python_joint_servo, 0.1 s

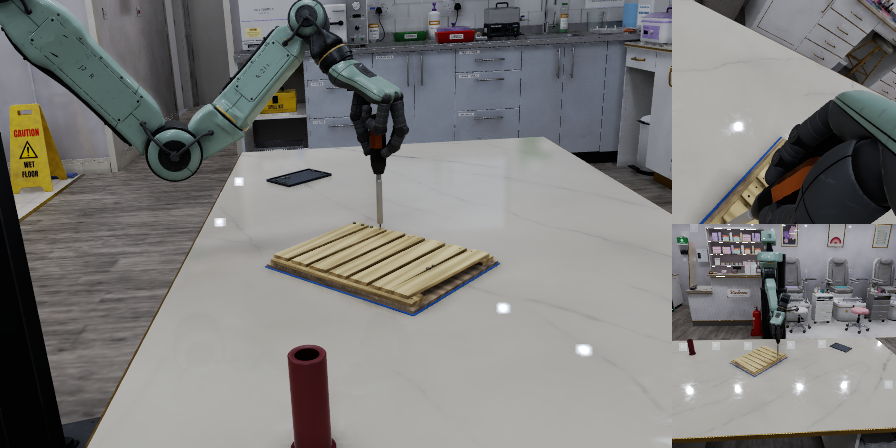R joints -27 31 104 -26 -104 28, 662 211 184, 1 -2 -100, 96 -27 2, 19, tips 20 35 148, 31 71 150, 8 75 150, -13 52 68. Torso joints 571. Base. Camera 870 -999 445, -23 92 -32, 97 22 -5
arm.servo_j([-0.468, 0.544, 1.812, -0.458, -1.820, 0.497])
arm.gripper.move(0.019)
arm.move_thumb(0.020, 0.035, 0.148)
arm.move_index(0.031, 0.071, 0.150)
arm.move_middle(0.008, 0.075, 0.150)
arm.move_ring(-0.013, 0.052, 0.068)
torso.move(0.571)
base.move(0.000, 0.000, 0.000)

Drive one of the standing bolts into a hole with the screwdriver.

arm.servo_j([-0.469, 0.546, 1.810, -0.459, -1.820, 0.498])
arm.gripper.move(0.004)
arm.move_thumb(0.025, 0.075, 0.132)
arm.move_index(0.027, 0.052, 0.142)
arm.move_middle(0.007, 0.056, 0.140)
